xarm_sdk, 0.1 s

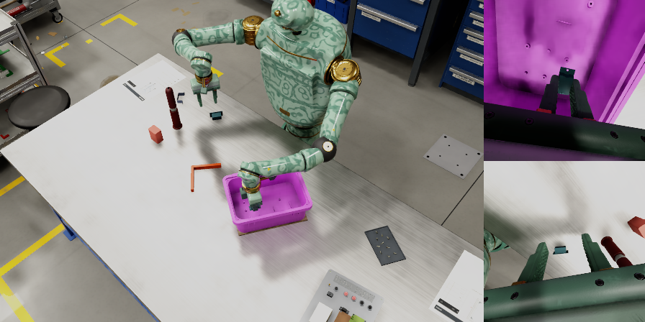R 431 -190 253, 0 0 -100, 87 -50 0, 52. L 610 232 91, -3 2 -100, 55 83 0, 18. Base. Camera 1294 934 1521, -43 -48 -76, -69 72 -6
right.set_servo_cartesian([430.7, -190.2, 253.2, 180.0, 0.0, 59.9])
right.set_gripper_position(402)
left.set_servo_cartesian([609.9, 232.1, 90.7, -179.8, -2.2, 146.5])
left.set_gripper_position(140)
base.move(0.0, 0.0, 0.0)

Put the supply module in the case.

right.set_servo_cartesian([430.7, -190.2, 253.3, 180.0, 0.0, 59.9])
left.set_servo_cartesian([609.5, 231.4, 63.8, -179.9, -2.5, 146.5])
left.set_gripper_position(69)
